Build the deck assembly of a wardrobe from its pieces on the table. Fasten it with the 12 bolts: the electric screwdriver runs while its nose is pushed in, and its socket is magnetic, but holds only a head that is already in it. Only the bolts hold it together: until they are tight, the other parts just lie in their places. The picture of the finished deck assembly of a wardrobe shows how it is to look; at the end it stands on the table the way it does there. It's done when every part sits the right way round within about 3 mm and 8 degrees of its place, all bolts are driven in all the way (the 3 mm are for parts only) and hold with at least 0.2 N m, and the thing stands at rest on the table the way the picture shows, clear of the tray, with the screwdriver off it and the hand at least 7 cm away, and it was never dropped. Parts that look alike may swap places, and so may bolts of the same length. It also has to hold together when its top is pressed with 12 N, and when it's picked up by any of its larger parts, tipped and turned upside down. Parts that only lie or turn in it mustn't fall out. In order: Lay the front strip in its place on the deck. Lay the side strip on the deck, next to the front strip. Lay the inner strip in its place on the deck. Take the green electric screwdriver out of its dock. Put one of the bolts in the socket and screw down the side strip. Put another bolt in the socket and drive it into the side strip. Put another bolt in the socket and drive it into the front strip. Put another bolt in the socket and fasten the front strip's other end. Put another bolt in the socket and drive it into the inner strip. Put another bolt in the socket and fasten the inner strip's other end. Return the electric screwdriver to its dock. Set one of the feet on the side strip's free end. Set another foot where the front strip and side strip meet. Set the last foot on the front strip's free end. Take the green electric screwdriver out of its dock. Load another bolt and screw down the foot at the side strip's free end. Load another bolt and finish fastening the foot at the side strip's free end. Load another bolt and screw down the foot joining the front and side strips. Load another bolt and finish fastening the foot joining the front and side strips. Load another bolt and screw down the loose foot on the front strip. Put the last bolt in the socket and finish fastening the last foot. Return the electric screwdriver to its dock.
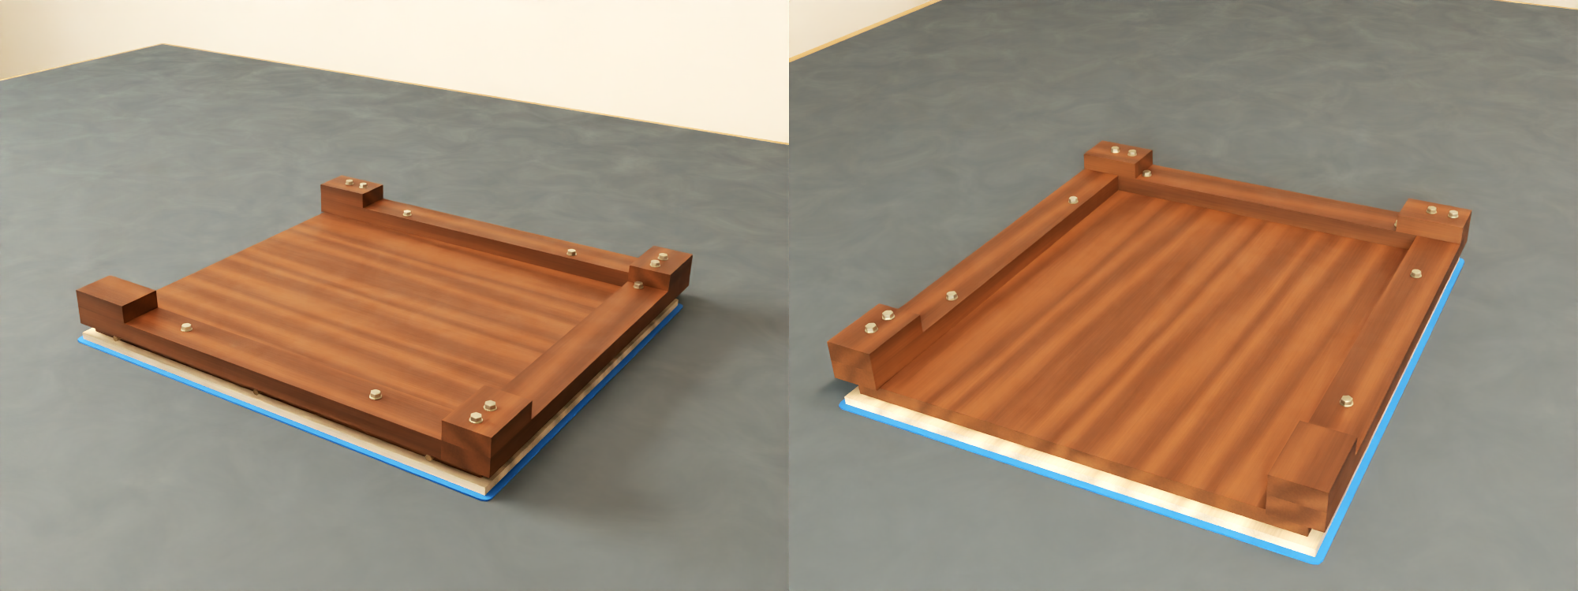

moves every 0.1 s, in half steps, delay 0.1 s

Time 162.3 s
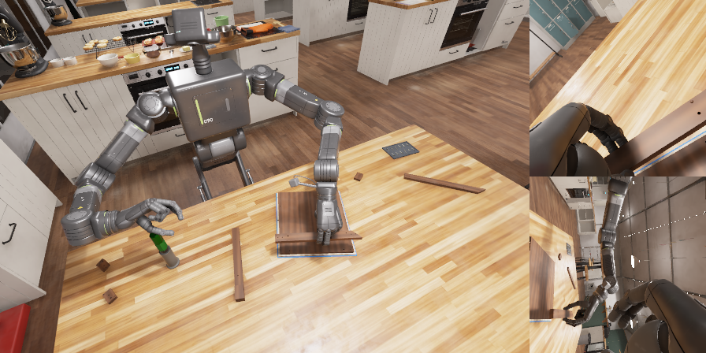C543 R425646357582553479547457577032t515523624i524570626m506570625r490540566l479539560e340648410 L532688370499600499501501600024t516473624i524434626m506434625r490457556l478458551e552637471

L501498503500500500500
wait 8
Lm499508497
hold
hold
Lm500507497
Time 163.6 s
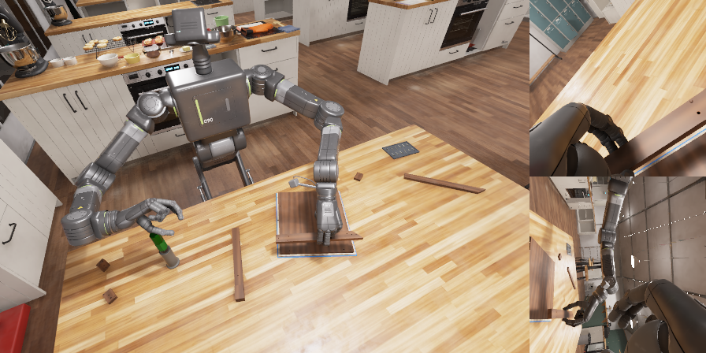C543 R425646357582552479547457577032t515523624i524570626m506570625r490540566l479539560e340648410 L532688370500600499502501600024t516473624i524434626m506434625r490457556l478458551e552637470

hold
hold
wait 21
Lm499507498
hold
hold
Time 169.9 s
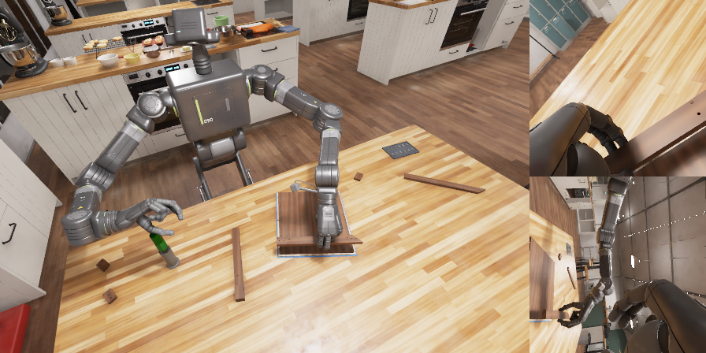C543 R425646357582553479548457577032t515523624i524570626m506570625r490540566l479539560e340648410 L533694369498600500502500600024t515473624i524434626m505434625r490457556l478458551e550640470

L502550501501500503500
L501534503
L501524503
L501514503
L501508503
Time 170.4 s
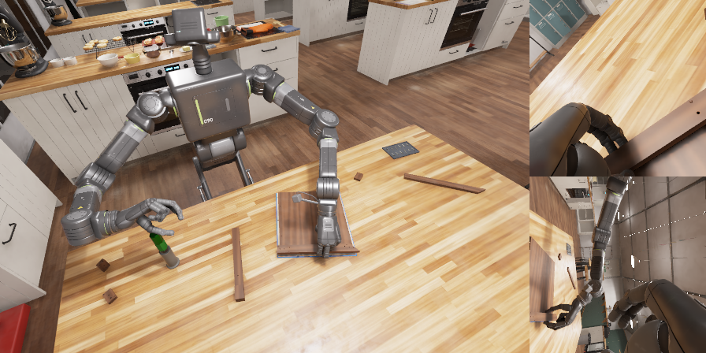C543 R425646357582552479547457577032t515523624i524570626m506570625r490540566l479539560e340648410 L533707369496600501503499600024t515473624i524434626m505434625r490457556l478458551e547645469

L499506502
L499506502
Lt501485496
L500502504t501486496
hold
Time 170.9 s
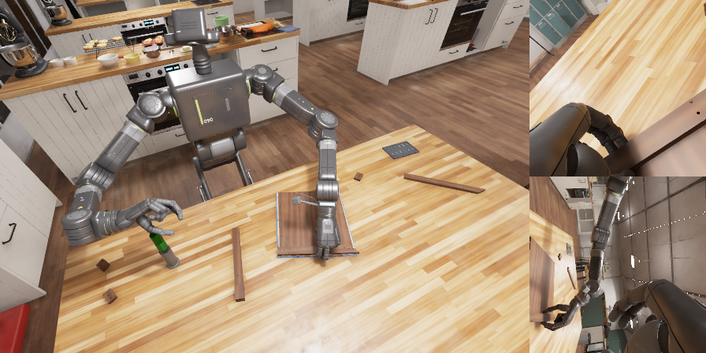C543 R425646357582552479547457577032t515523624i524570626m506570625r490540566l479539560e340648410 L533709369496600501503499600024t515473624i524434626m505434625r490457556l478458551e546646469

hold
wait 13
Li499509497m501507497
hold
hold
hold
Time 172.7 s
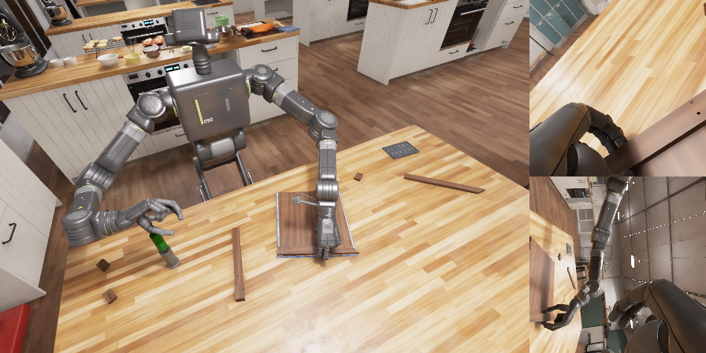C543 R425646357582552479547457577032t515523624i524570626m506570625r490540566l479539560e340648410 L533709369496600501503499600024t515473624i524435625m506435625r490457556l478458551e546646469

hold
hold
hold
hold
hold
hold
hold
hold
hold
hold
hold
hold
hold
hold
hold
hold
hold
Lm499507498
hold
hold
hold
Lt502486497
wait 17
L500500504i499508498
L500498504t501493499i500504499m500503499
Lt500501500i500499500m500499500
hold
Lt500502500i500498500m500498500
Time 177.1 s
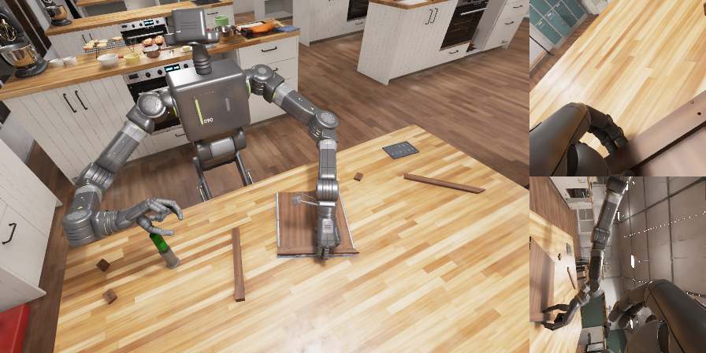C543 R425646357582552479547457577032t515523624i524570626m506570625r490540566l479539560e340648410 L533709369496600501503499600025t516474624i524434625m506434625r490457556l478458551e547646469

Lt500502500i500498500m500498500
Lt500503500i500497500m500497500
Lt500509500i500492500m500492500r500501502l500500502
Lr500501505l500501504
Lt500507500l500501504
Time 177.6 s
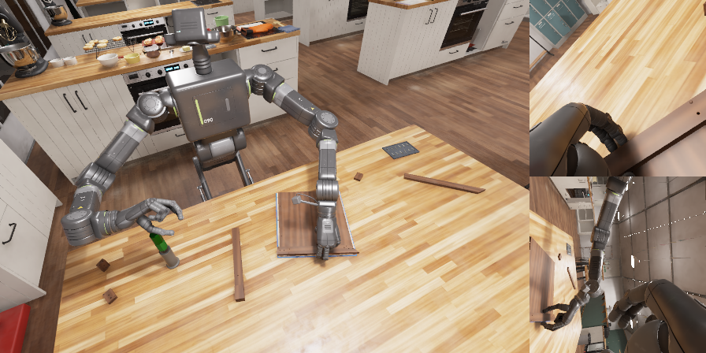C543 R425646357582552479547457577032t515523624i524570626m506570625r490540566l479539560e340648410 L533709370496600501503499600034t515478624i524429626m506429625r490457556l478458551e547646469

Lr500501505l500501505
Lt499500500r500501505l500501504
Lt500499500r500501505
L501482503r500501504l501501502
L501458503e513476501
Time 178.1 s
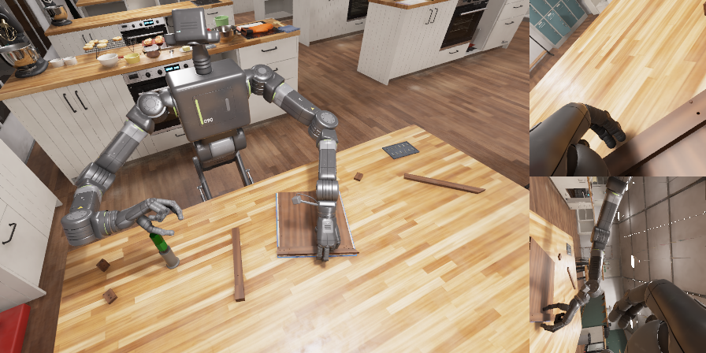C543 R425646357582552479547457577032t515523624i524570626m506570625r490540566l479539560e340648410 L533709370496600501503499600045t515484624i524424626m506424625r490459564l478460558e547646469

L502428501t500499500
L501412503
L502414501
L500432500
L502458501
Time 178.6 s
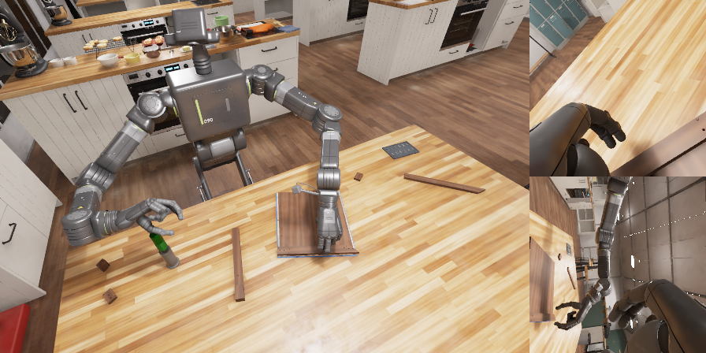C543 R425646357582552479547457577032t515523624i524570626m506570625r490540566l479539560e340648410 L533694370497600501503499600044t515483624i524424626m506424625r490460566l479461559e550639470

L501480503
hold
hold
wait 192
B500502499
B499510496
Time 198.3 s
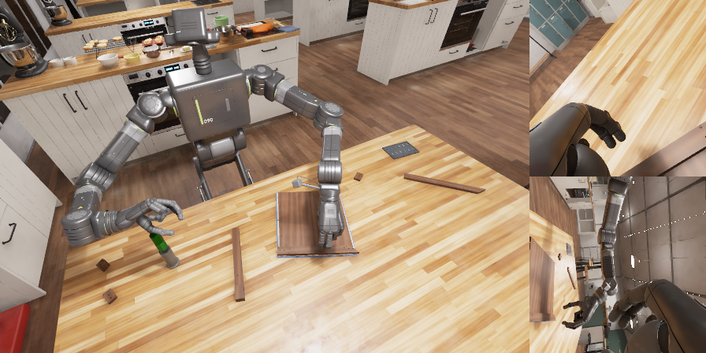C543 R425646357582552479547457577032t515523624i524570626m506570625r490540566l479539560e340648410 L533689369496600501503499600044t515483624i524424626m506424625r490460566l479461559e551637470

B497521492
B496532487
B495541483
B494550479
B494559476
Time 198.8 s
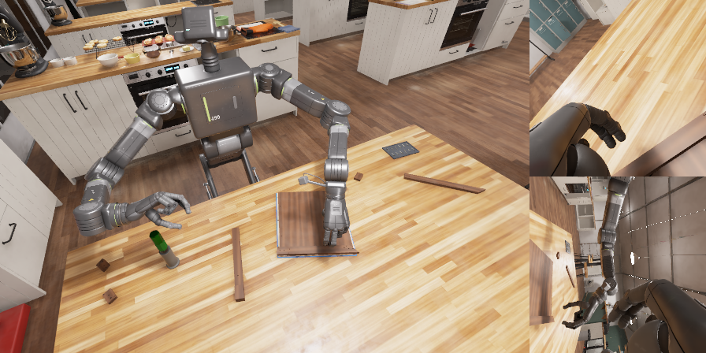C543 R431646363582552476550457575032t515523624i524570626m506570625r490540566l479539560e348648419 L539688372496600501506499600044t515483624i524424626m506424625r490460566l479461559e561637472

B494564474
B493568472
B492570471
B493570471
B493569472
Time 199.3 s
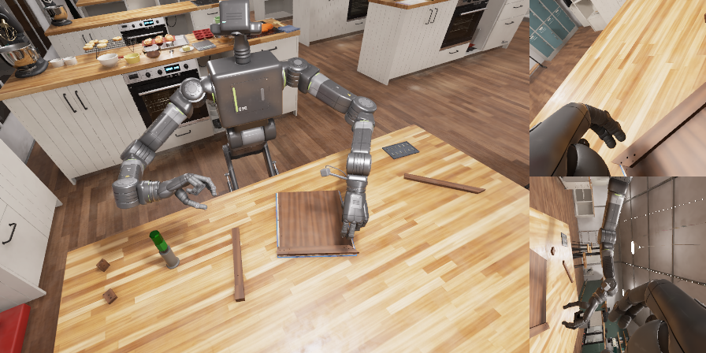C543 R447646380579553468557457570032t515523624i524570626m506570625r490540566l479539560e370648444 L556689379496600502515499599044t515483624i524424626m506424625r490460566l479461559e586637476

B493565473
B493559476
B494552478
B495543482
B497534486
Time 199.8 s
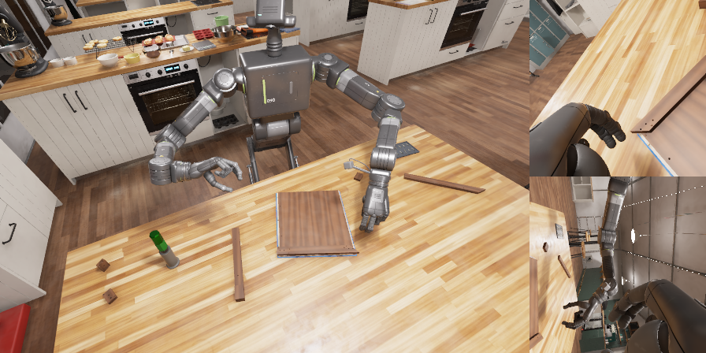C543 R465646396575553461563457564032t515523624i524570626m506570625r490540566l479539560e394648466 L573689384496600502525499597044t515483624i524424626m506424625r490460566l479461559e612637477

B498524491
B499512495
hold
hold
hold
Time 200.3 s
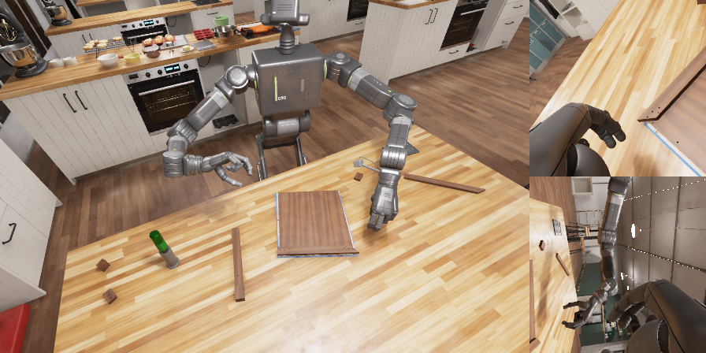C543 R471646400574553459565457562032t515523624i524570626m506570625r490540566l479539560e402648473 L579689385496600502528499596044t515483624i524424626m506424625r490460566l479461559e621637477

hold
hold
hold
hold
hold
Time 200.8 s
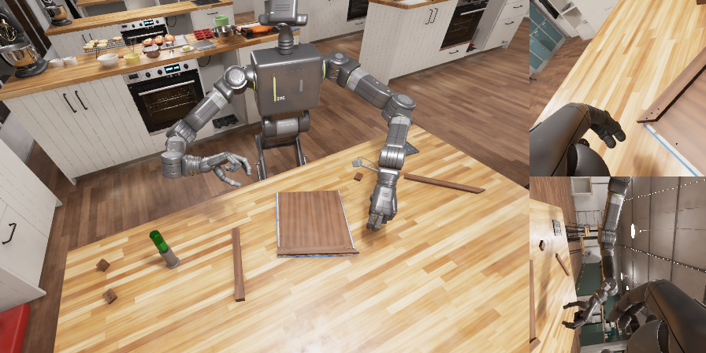C543 R471646400574553459565457562032t515523624i524570626m506570625r490540566l479539560e402648473 L578689385497600502528499596044t515483624i524424626m506424625r490460566l479461559e621637477

hold
hold
hold
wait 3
L508498506t500502500i500497500m500497500
L520498514
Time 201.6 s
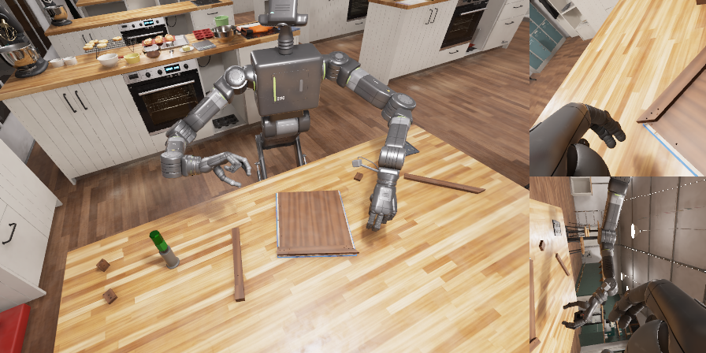C543 R470646400574552459565457562032t515523624i524570626m506570625r490540566l479539560e402648473 L578689385497600502528499596044t515483624i524424626m506424625r490460566l479461559e621637477

L540498527500502500500
L561496544
L580496556498502499500t500501500
L590498563498502499500
L592500569500504500500
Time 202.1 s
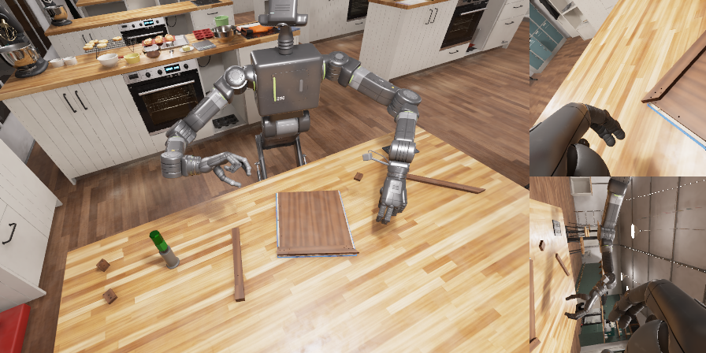C543 R470646400574552459565457562032t515523624i524570626m506570625r490540566l479539560e402648473 L591688393497600501529499596049t515485624i524421626m506421625r490460566l479461559e629637485

L594498569500504500500
L594498569500504500500e551482576
L594496569500504500500
L594498569501504498500
L590498568
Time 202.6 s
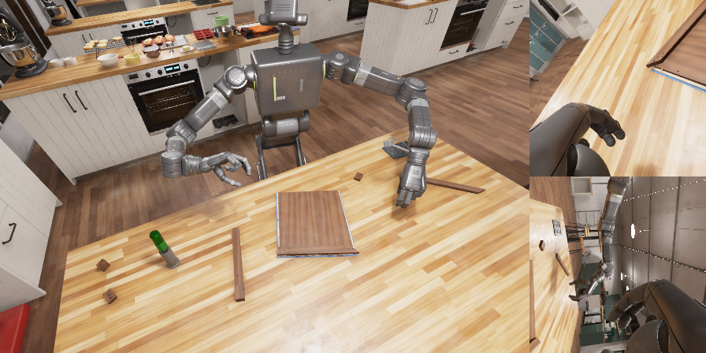C543 R471646400574552459565457562032t515523624i524570626m506570625r490540566l479539560e402648473 L613688409498600501532500595049t515485624i524421626m506421625r490460566l479461559e642634504

L591498566500504500500
L590498568500504500500
L592496569
L592496569498502499500
L594496569498504499500
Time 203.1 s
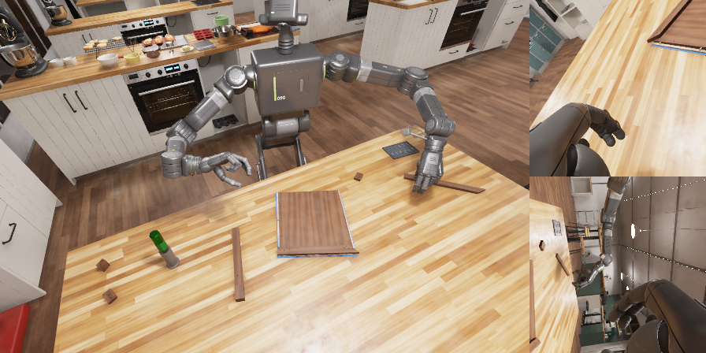C543 R471646400574553459565457562032t515523624i524570626m506570625r490540566l479539560e402648472 L635688425499600501534500594049t515485624i524421626m506421625r490460566l479461559e649630521

L592500569
L590498568501504498500
L588498567
L586496566501504498500
L585498563
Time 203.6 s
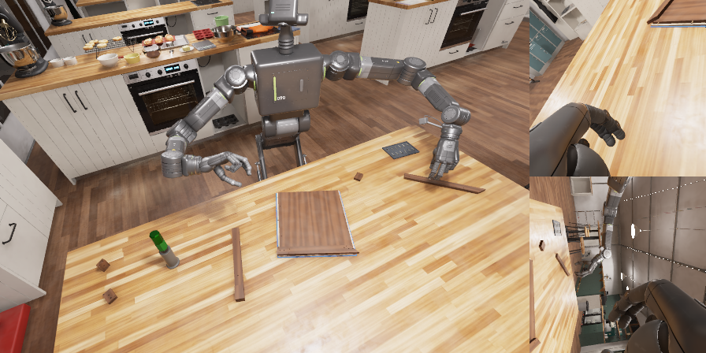C543 R471646400574553459565457562032t515523624i524570626m506570625r490540566l479539560e402648472 L657688441500600500537500593049t515485624i524421626m506421625r490460566l479461559e652625535

L574498554498504499500
L557500539
L533500524
L513498510
hold
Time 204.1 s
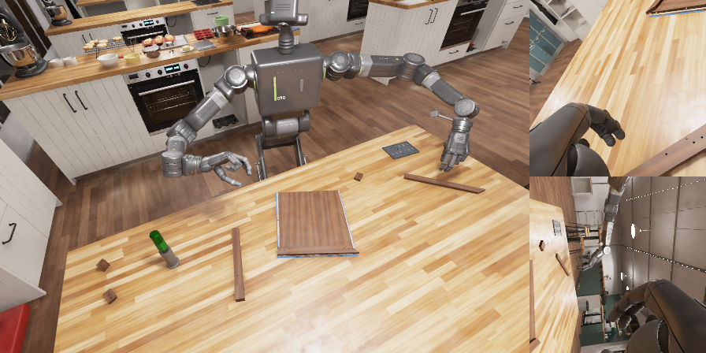C543 R471646400574553459565457562032t515523624i524570626m506570625r490540566l479539560e402648472 L671688451500600499539501592049t515485624i524421626m506421625r490460566l479461559e652623540

hold
hold
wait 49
L500500500
L504514495
L509532491
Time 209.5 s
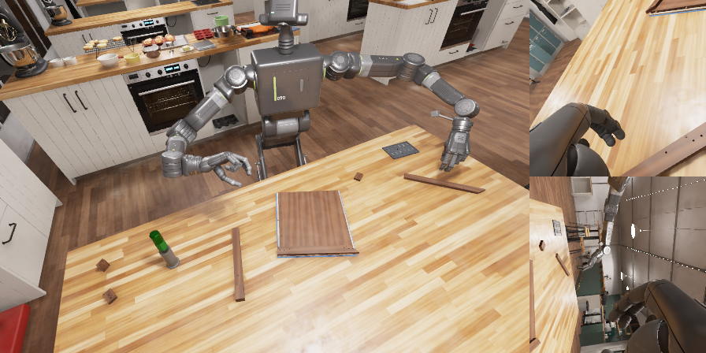C543 R471646400574553459565457562032t515523624i524570626m506570625r490540566l479539560e402648472 L672688451500600499539501592049t515485624i524421626m506421625r490460566l479461559e652623540

L516554485e496526465
L523566484
L525572485
L518570489
L511560494501500498500
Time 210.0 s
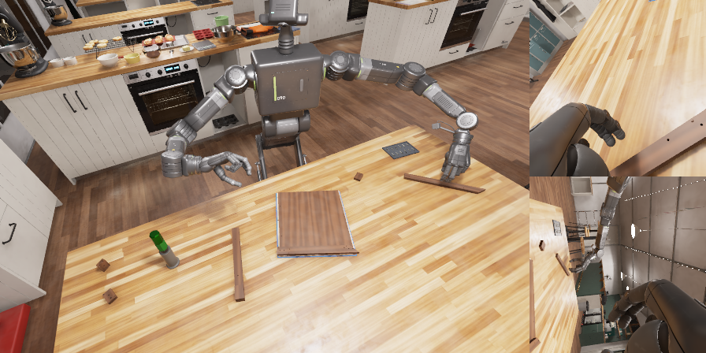C543 R471646400574553459565457562032t515523624i524570626m506570625r490540566l479539560e402648472 L676703447500600499539501592049t515485624i524421626m506421625r490460566l479461559e651630531

L503546497
L500530500
L498518499
hold
L499500502
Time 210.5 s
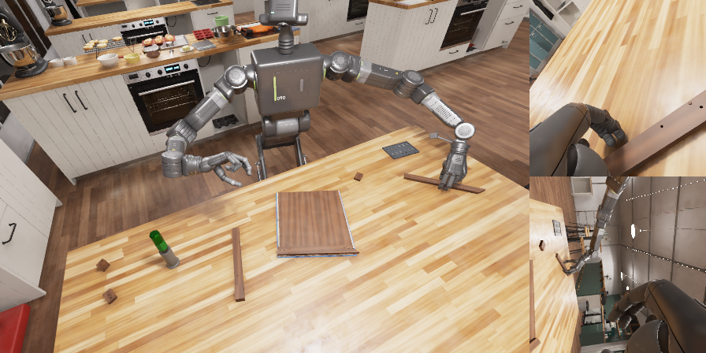C543 R471646400574553459565457562032t515523624i524570626m506570625r490540566l479539560e402648472 L677712446500600500539500592049t515485624i524421625m506421625r490460566l479461559e649636526

hold
Lt500494500i500506500m500506500
Lt500489500i500512500m500511500
Lt500488500i500513500m500512500
Lt500489500i499513500m500512500
Lt500490500i499506500m500505500
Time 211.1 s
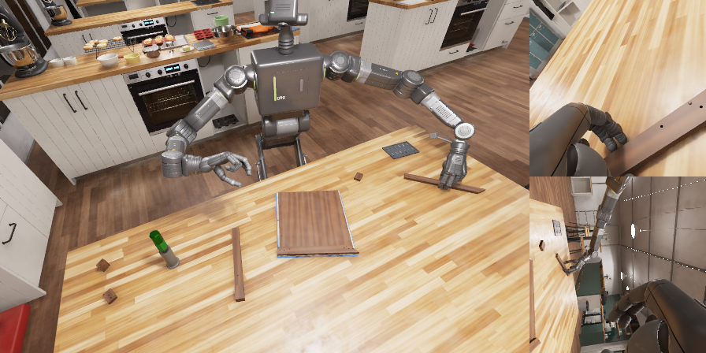C543 R471646400574553459565457562032t515523624i524570626m506570625r490540566l479539560e402648472 L677712447500600500539500592031t515476624i524430626m506430625r490460566l479461559e649636526

Lt500501500i499502500m500501500
Lt501495498i499504498m500503498r500500499
Lt501490497i499507498m500506497r500500497l500500497
Lt501484496i499508498m500508497
Lt501485496m500507498r500500497
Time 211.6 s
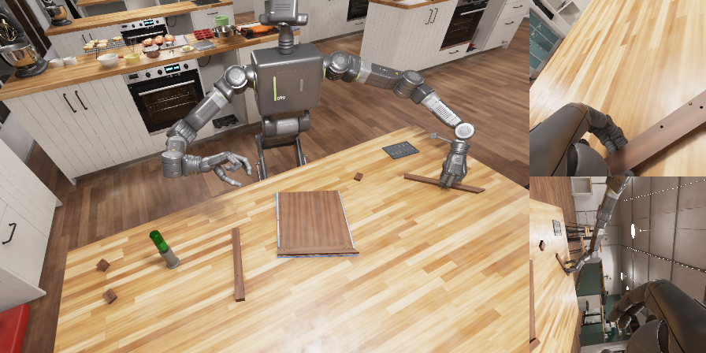C543 R471646400574553459565457562032t515523624i524570626m506570625r490540566l479539560e402648472 L677712447500600500539500592025t515474624i524434626m506434625r490460564l479461558e649636526

Lt501484496i499509498m500508498r500500497l501500498
Lr500500497l501499498
Lm499508497r500500497l500499498
Lr500500497l500500498
Ll500500498
Lr500499497l500500498
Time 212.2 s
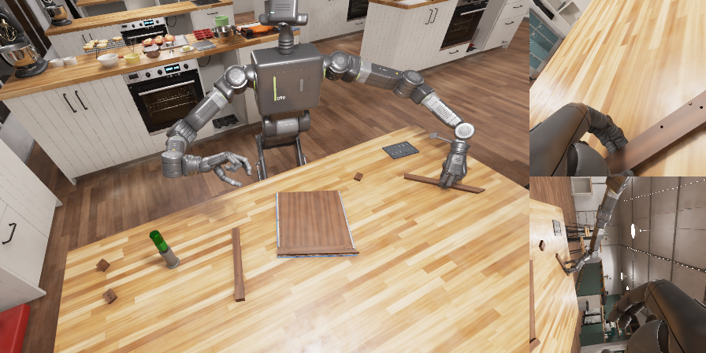C543 R471646400574553459565457562032t515523624i524570626m506570625r490540566l479539560e402648472 L677712447500600500539500592024t515474624i524435626m506434625r490460559l479460554e649636526

hold
Ll500499499
Lr499499499l500499499
hold
Lr500499499l500499499
Lr500498499
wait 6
L499492502
L499480502
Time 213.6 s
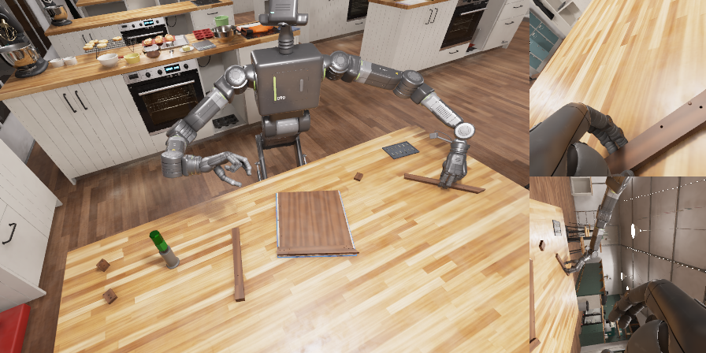C543 R471646400574553459565457562032t515523624i524570626m506570625r490540566l479539560e402648472 L677712447500600500539500592024t515474624i524435626m506435625r490457556l478458551e649636526

L500456500
L497436497500502500500
L485422495500504500500
L469424490500510500500
L445442481500516500500
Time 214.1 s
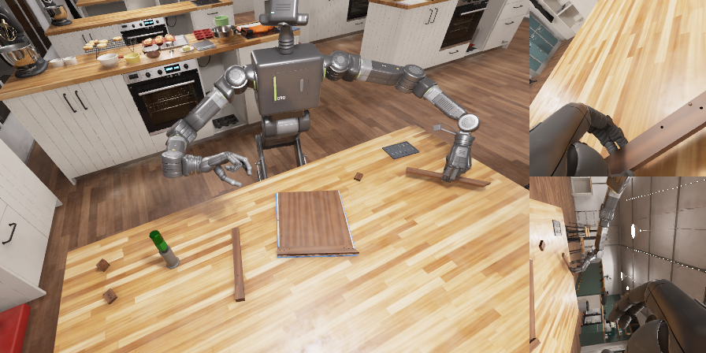C543 R471646400574553459565457562032t515523624i524570626m506570625r490540566l479539560e402648472 L676700446501600500540500591024t515474624i524435626m506435625r490457556l478458551e650632529

L422462473499522502500
L403480467499528502500e501494489
L395490465500530500500
L394494462500532500500
L396492463500532500500
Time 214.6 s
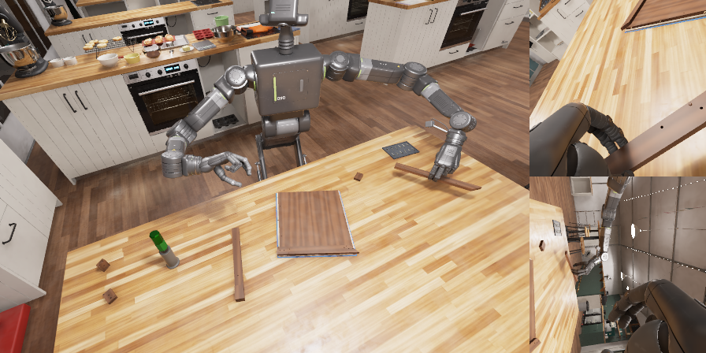C543 R471646400574553459565457562032t515523624i524570626m506570625r490540566l479539560e402648472 L656694439501600500558500581024t515474624i524435626m506435625r490457556l478458551e651629529

L397492461499532502500
L395490461500530500500
L392490462500530500500
L393488464500530500500e484510449
L395488465499532502500
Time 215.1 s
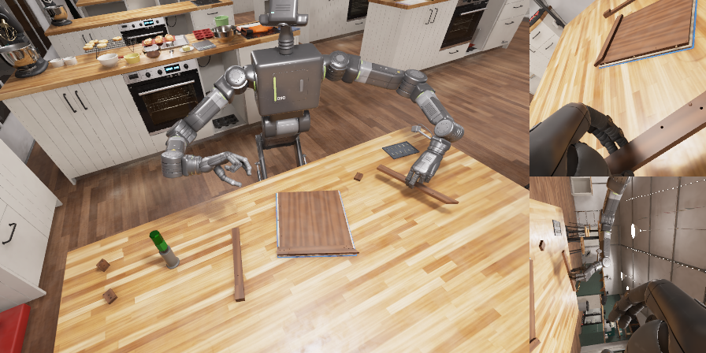C543 R471646400574553459565457562032t515523624i524570626m506570625r490540566l479539560e402648472 L631692430500600500577500564024t515474624i524435626m506435625r490457556l478458551e648633519

L395488465499532502500t500484496
L395490465500532500500
L396490463500530500500e470510431
L397490461500530500500t501484496
L399492462500530500500
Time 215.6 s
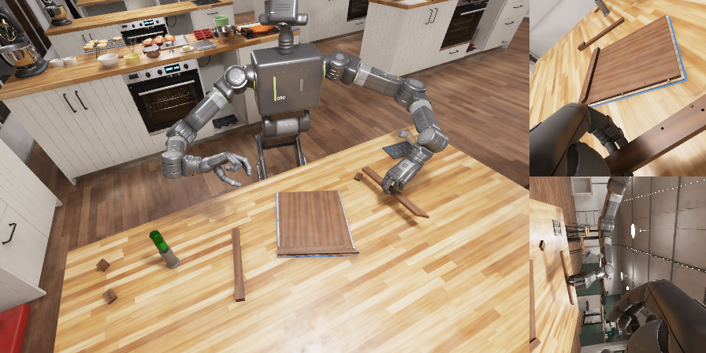C543 R471646400574553459565457562032t515523624i524570626m506570625r490540566l479539560e402648472 L606690421500600500591500542024t514474624i524435626m506435625r490457556l478458551e642636505

L396492463500530500500
L392492466500532500500
L394492467499532502500
L399492467499530502500t502484496e435500426
L401494466498530499500
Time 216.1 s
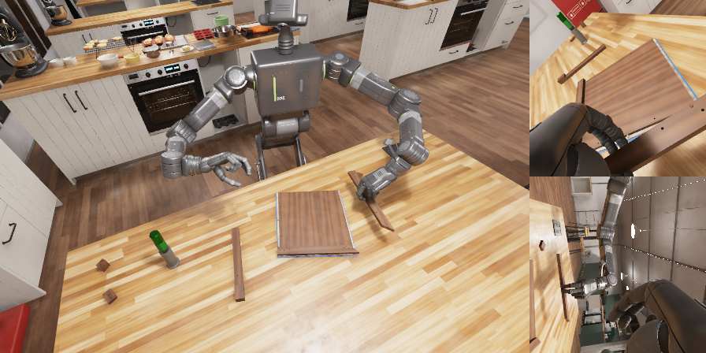C543 R471646400574553459565457562032t515523624i524570626m506570625r490540566l479539560e402648472 L581689412500600500599500517024t514474624i524435626m506435625r490457556l478458551e630638487

L411494468498526499500
L431494477500520500500
L455494484500514500500
L479494493
hold
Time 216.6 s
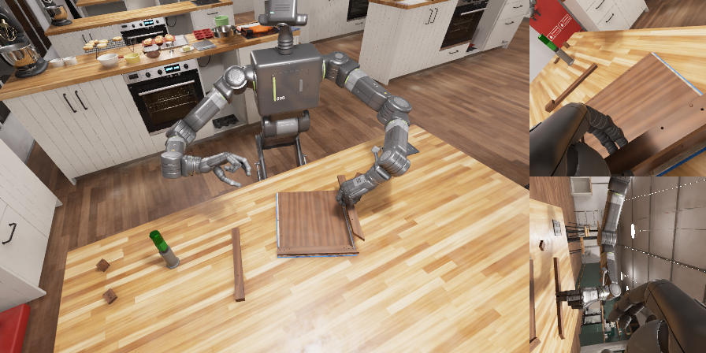C543 R470646400574552459565457562032t515523624i524570626m506570625r490540566l479539560e402648473 L564688405500600500600500499024t514474624i524435626m506435625r490457556l478458551e615638474

hold
hold
hold
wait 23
Lm500507498
hold
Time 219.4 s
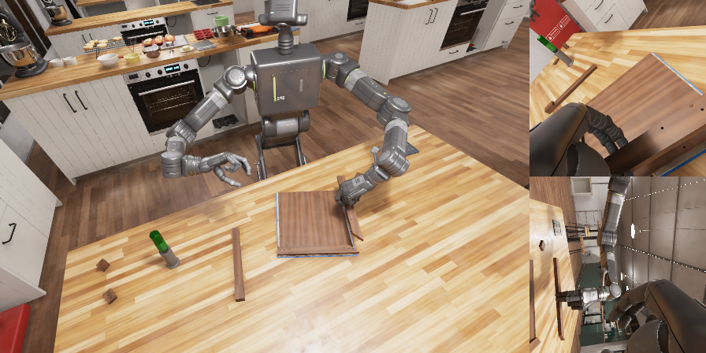C543 R470646400574552459565457562032t515523624i524570626m506570625r490540566l479539560e402648473 L563688405500600500600500499024t514474624i524435626m506435625r490457556l478458551e615638473

hold
hold
Lt502484495
hold
hold
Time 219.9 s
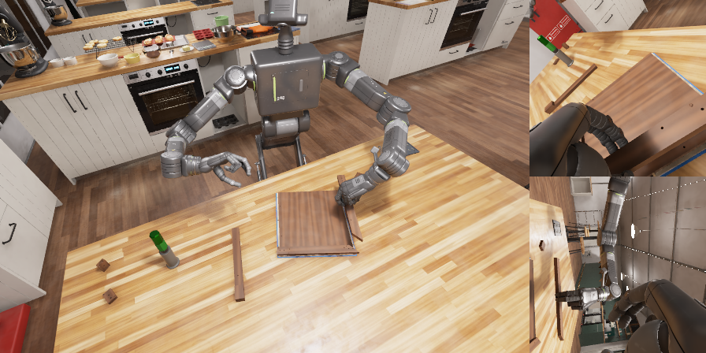C543 R470646400574552459565457562032t515523624i524570626m506570625r490540566l479539560e402648473 L563688405500600500600500499024t515474624i524435626m506434626r490457556l478458551e615638473

Lt502484496
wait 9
Li500508498
hold
Lm499508497
hold
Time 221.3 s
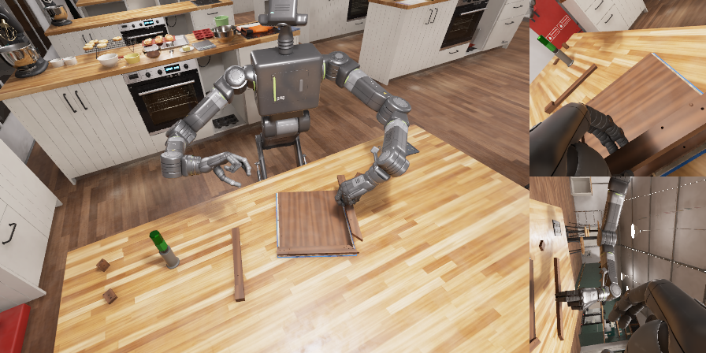C543 R470646400574552459565457562032t515523624i524570626m506570625r490540566l479539560e402648473 L563688405500600500600500499024t515474624i525435626m506434626r490457556l478458551e615638473

Lt502484496
hold
hold
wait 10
Li498508497
hold
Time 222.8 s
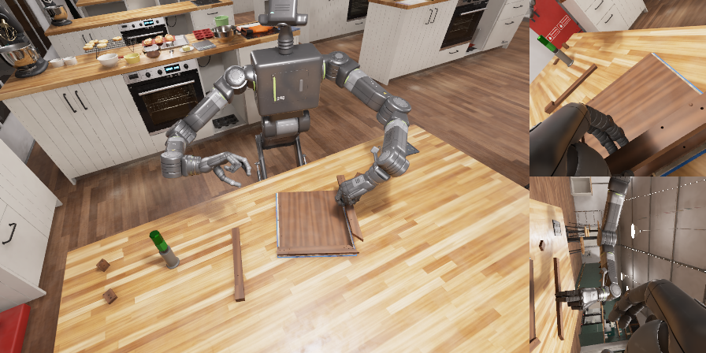C543 R470646400574552459565457562032t515523624i524570626m506570625r490540566l479539560e402648473 L563688405500600500600500499024t515474624i525435626m505435626r490457556l478458551e615638473

Lm500507497
Li499508498
hold
hold
hold
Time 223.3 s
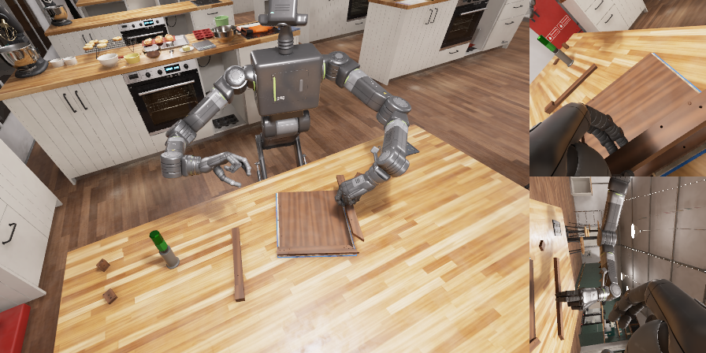C543 R470646400574552459565457562032t515523624i524570626m506570625r490540566l479539560e402648473 L563688405500600500600500499024t515474624i524435626m506435625r490457556l478458551e615638473

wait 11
L501502503t501484496
L505518504
L508538506502500501500
L507560508502498501500
L505570509e491528505
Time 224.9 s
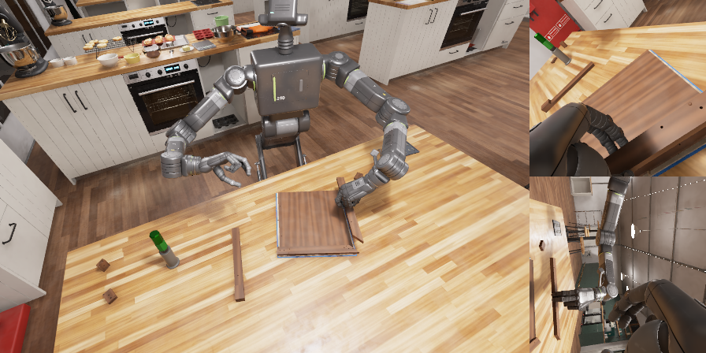C543 R470646400574552459565457562032t515523624i524570626m506570625r490540566l479539560e402648473 L564693406500600500600500499024t515474624i524435626m506435625r490457556l478458551e614639473

L503566508
L502548505
L501532503
L500520500500500500500
L500512500
